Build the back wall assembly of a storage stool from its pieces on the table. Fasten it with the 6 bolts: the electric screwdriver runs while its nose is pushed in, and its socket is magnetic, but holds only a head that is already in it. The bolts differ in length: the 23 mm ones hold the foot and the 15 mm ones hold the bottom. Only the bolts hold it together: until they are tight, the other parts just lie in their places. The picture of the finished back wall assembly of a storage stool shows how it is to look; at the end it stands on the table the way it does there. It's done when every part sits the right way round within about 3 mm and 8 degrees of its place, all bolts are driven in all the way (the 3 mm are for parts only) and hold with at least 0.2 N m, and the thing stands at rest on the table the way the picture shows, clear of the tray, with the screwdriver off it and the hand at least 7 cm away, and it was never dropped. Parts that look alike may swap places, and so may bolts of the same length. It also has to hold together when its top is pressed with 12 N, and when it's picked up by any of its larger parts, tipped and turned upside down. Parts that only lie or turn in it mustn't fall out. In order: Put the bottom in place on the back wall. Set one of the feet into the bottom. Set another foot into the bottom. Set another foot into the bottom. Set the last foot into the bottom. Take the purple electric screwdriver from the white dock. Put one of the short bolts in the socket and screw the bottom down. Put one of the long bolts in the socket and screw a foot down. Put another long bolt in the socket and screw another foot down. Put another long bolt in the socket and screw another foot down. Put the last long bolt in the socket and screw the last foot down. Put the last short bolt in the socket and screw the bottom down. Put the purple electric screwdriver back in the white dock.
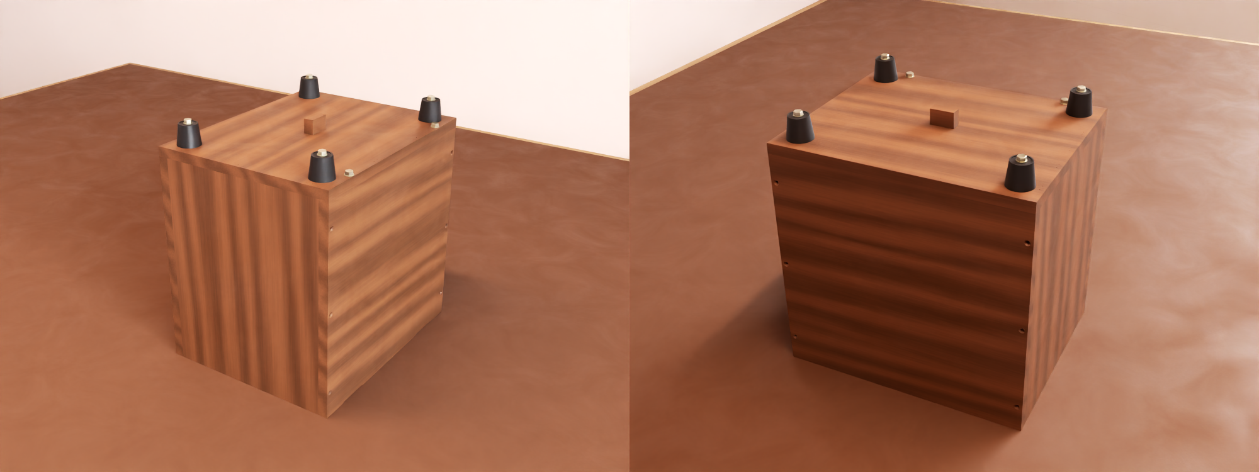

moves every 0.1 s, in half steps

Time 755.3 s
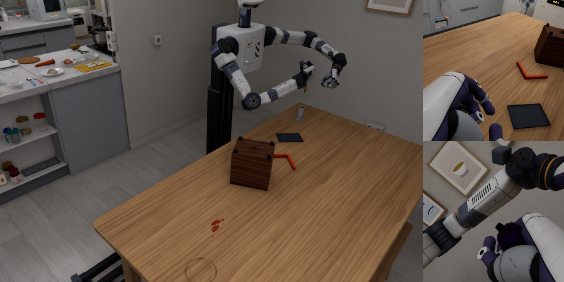C532 R652678767488496599599488512000t535564603i520537568m505536568r491532564l479530562e561708688 L674701730431571486481500598005t518467607i518439608m506456574r490459566l478461559e671656834

hold
Rm500510490
hold
hold
hold
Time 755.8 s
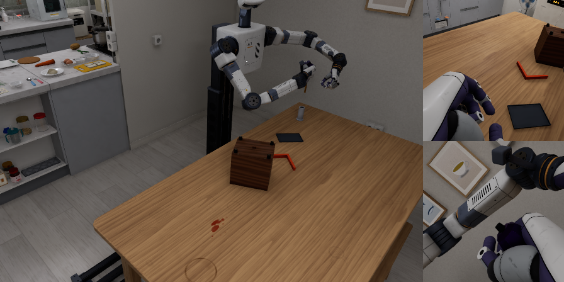C532 R652678767488496599599488512000t535564603i520537568m505536568r491532564l479530562e561708688 L674701730431571486481500598005t518467607i518439608m506456574r490459566l478461559e671656834

hold
hold
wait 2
R501504502i500509489
R501512502e499496494
R501522502l499509485e499496489
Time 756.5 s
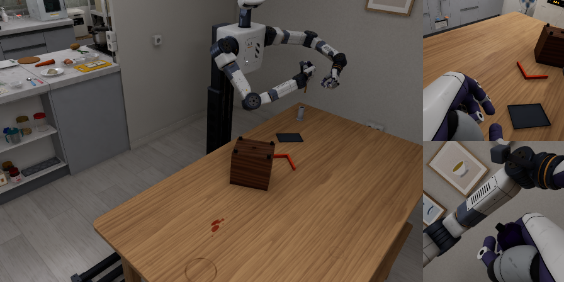C532 R653679767488496599599488511000t535564603i520537568m505536568r491532564l479530562e561708688 L674701730431571486481500598005t518467607i518439608m506456574r490459566l478461559e671656834

R501532502e497496486
R501544502e495502496
R502552504i501509489m500509489l500509485e490508507
R500558504e489510510
R500556504r498511487e492510506
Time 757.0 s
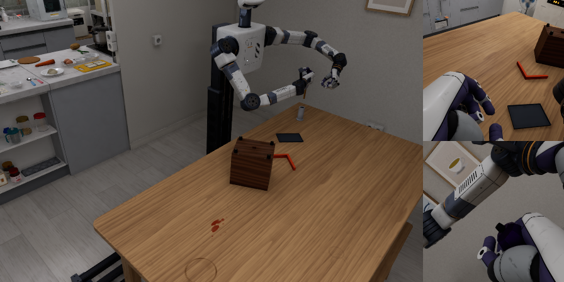C532 R653690768488496599599488511000t535564603i520537568m506536568r491532564l478530562e559709688 L674701730431571486481500598005t518467607i518439608m506456574r490459566l478461559e671656834

R498550501498500501500
R500540500e495504503
R498526501e498498496
R498516501r499512488
R498508501m500510490e502496495
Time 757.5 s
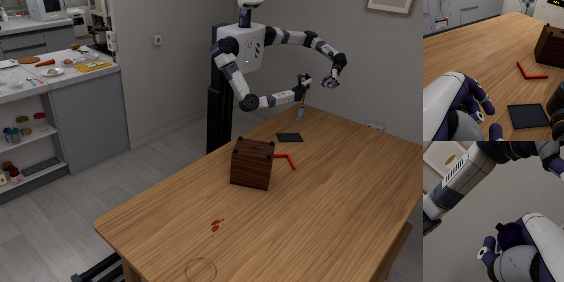C532 R653699768488496599599488511000t535564603i520537568m506536568r491532564l478530562e558711689 L674701730431571486481500598005t518467607i518439608m506456574r490459566l478461559e671656834

Ri502509489
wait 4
Rl501509485
hold
hold
hold
Ri501510490
hold
hold
R500500500l500509485
R502504499
